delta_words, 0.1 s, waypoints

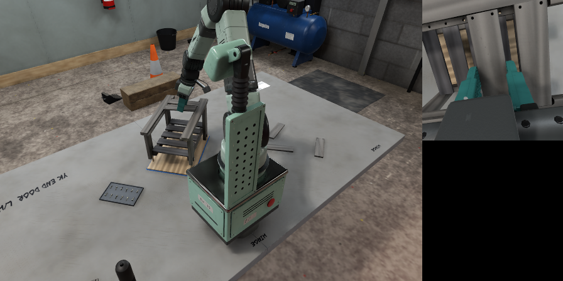R -140 665 1103, -28 96 6, 23 1 97, 37. Camera 1644, -1 61 79, 100 2 0

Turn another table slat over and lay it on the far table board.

R left 1 down 1 tipaway 1 close 9
